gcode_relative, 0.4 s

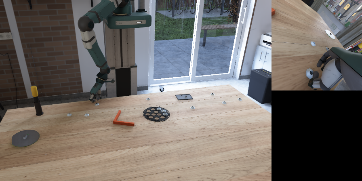R 262 -238 23, 2 -3 -100, 61 -79 3, 7, tips 17 32 104, 18 63 104, 7 44 72. Base. Camera 1682 -269 803, -87 20 -45, 22 97 -1

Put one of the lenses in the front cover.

G91 G1 X0.5 Y0.3 Z-12.8 A1.2 B1.0 C0.0 S22.9
